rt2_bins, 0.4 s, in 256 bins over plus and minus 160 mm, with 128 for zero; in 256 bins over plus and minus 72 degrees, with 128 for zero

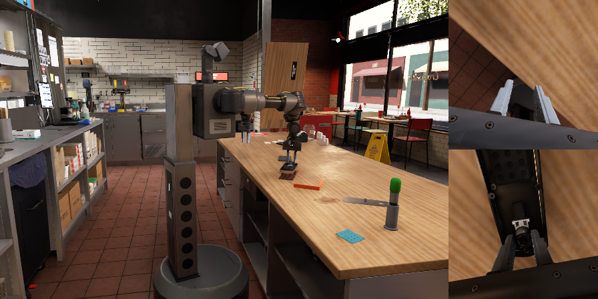R 578 -55 830, -2 1 -100, -73 68 2, 27. L 452 298 911, 0 0 -100, 27 -96 0, 35. Base. Camera -574 -1564 1272, 41 89 -19, 91 -42 0

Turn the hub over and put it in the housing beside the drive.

0 127 127 121 127 127 128 255 128 128 128 128 128 128 174 128 128 128
